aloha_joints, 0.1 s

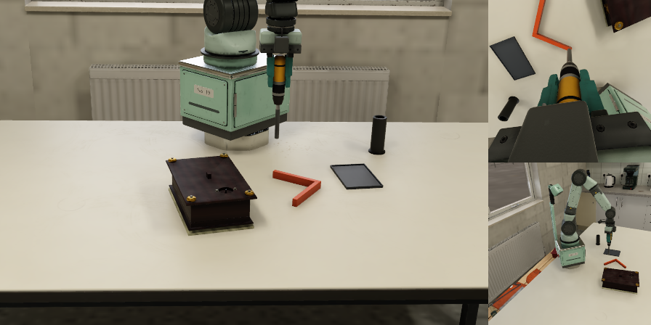R joints 15 10 -10 136 3 34 18, 285 -161 265, 1 0 -100, -72 -70 0, 30. Camera 1315 -1418 710, -62 69 -38, 74 68 2
[0.259, 0.172, -0.183, 2.370, 0.049, 0.600, 0.316, 0.32]

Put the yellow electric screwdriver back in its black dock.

[0.138, 0.161, -0.136, 2.353, 0.031, 0.625, 0.498, 0.00]
